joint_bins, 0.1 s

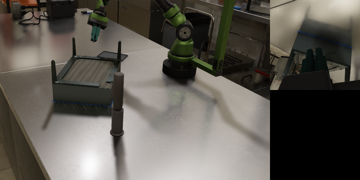R joints 35 40 -35 91 26 102 -21, 332 -299 126, 44 48 -76, -89 28 -35, 6. Camera 977 1098 604, -49 -75 -44, -85 52 5

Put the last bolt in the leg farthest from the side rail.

124 125 131 127 127 125 123 0
